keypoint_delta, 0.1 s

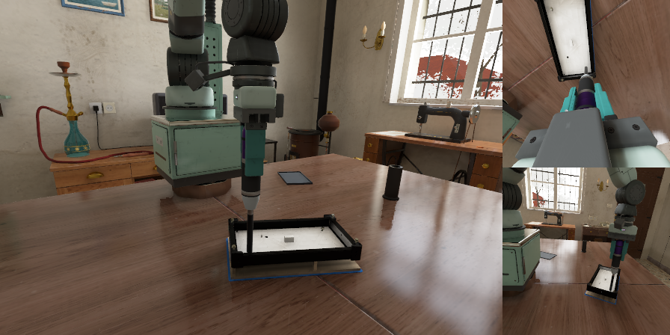R 2 111 419, 0 100 0, 19 0 -98, 32. Camera 307, 0 27 96, 100 -2 0

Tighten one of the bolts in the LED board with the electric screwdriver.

R500503500502499490498499510
